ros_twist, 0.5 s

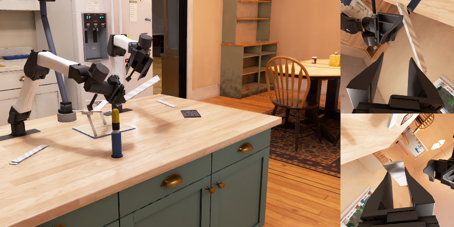R 510 -20 197, 10 96 -28, -82 23 52, 30. L 469 81 285, 56 -79 -25, 65 61 -45, 55. Camera 1772 -1031 548, -67 70 -25, 72 69 0

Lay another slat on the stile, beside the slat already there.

right_twist: {linear: {x: -0.031, y: -0.100, z: -0.021}, angular: {x: -0.42, y: -0.72, z: 0.15}}
right_gripper: {position: 0.020}
left_twist: {linear: {x: -0.049, y: -0.067, z: 0.029}, angular: {x: 0.76, y: -0.34, z: -0.38}}
left_gripper: {position: 0.055}
